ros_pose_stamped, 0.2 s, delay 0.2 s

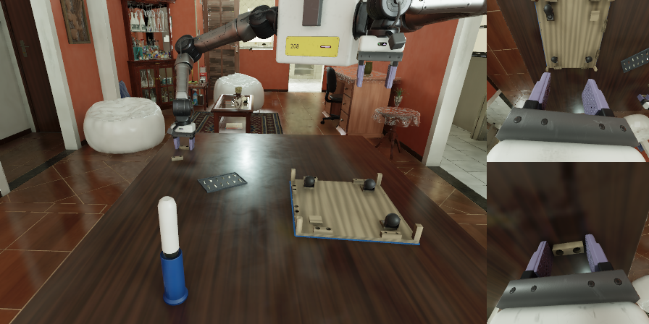R 326 -463 15, 0 0 -100, 40 -92 0, 57. L 453 299 368, 0 0 -100, 26 -97 0, 55. Base. Camera 1256 418 466, -79 -48 -39, -53 85 1
right_pose: {position: {x: 0.3259, y: -0.4632, z: 0.0145}, orientation: {x: 0.979, y: 0.202, z: 0.000, w: 0.001}}
right_gripper: {position: 0.0566}
left_pose: {position: {x: 0.4529, y: 0.2988, z: 0.3678}, orientation: {x: 0.992, y: 0.130, z: -0.001, w: 0.002}}
left_gripper: {position: 0.0553}
base: {forward: 0.0000, left: 0.0000, turn_left: 0.000}

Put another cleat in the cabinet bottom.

right_pose: {position: {x: 0.3256, y: -0.4630, z: 0.0145}, orientation: {x: 0.979, y: 0.203, z: 0.000, w: 0.001}}
right_gripper: {position: 0.0356}
left_pose: {position: {x: 0.4532, y: 0.2990, z: 0.3675}, orientation: {x: 0.992, y: 0.130, z: -0.001, w: 0.002}}
base: {forward: 0.0001, left: 0.0000, turn_left: 0.000}
